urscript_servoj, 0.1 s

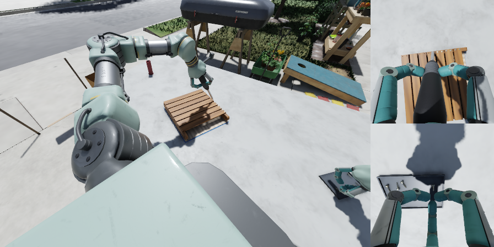R joints 76 23 -81 45 -133 100 50, 650 -260 791, 0 -1 -100, -51 86 0, 10, tips 0 -13 133, 11 7 132, -11 7 133. L joints 114 75 -116 98 -105 64 -74, 547 458 959, 50 -15 -86, 13 -96 24, 27, tips 0 21 132, 19 -13 133, -18 -10 132. Torso joints 322. Base. Head 50 50. Camera 76 61 1351, 41 49 -77, 77 -64 0
servoj([1.3294, 0.4056, -1.4109, 0.7850, -2.3176, 1.7535, 0.8698]) # right
rq_move(237) # right
set_thumb([0.000, -0.013, 0.133]) # right
set_index([0.011, 0.007, 0.132]) # right
set_middle([-0.011, 0.007, 0.133]) # right
servoj([1.9846, 1.3113, -2.0311, 1.7049, -1.8277, 1.1150, -1.2996]) # left
rq_move(206) # left
set_thumb([0.000, 0.021, 0.132]) # left
set_index([0.019, -0.013, 0.133]) # left
set_middle([-0.018, -0.010, 0.132]) # left
set_torso([0.322])
set_base([0.000, 0.000, 0.0000])
set_head([0.8736, 0.8805])

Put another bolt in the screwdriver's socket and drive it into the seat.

servoj([1.3293, 0.4062, -1.4109, 0.7862, -2.3177, 1.7535, 0.8704]) # right
servoj([1.9869, 1.3122, -2.0306, 1.7061, -1.8286, 1.1178, -1.3001]) # left
rq_move(232) # left
set_thumb([0.000, 0.006, 0.121]) # left
set_index([-0.001, 0.004, 0.115]) # left
set_middle([-0.001, -0.002, 0.121]) # left
set_base([0.000, 0.000, 0.0001])
set_head([0.8716, 0.8805])
